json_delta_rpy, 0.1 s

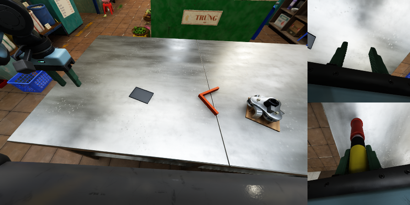R 340 -813 168, 2 -17 -99, 99 10 0, 32. L 489 333 171, 1 0 -100, -1 100 0, 49. Base. Camera 211 3 458, 58 3 -82, 5 -100 0

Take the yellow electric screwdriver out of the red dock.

{"right": {"grip": 0.01}}
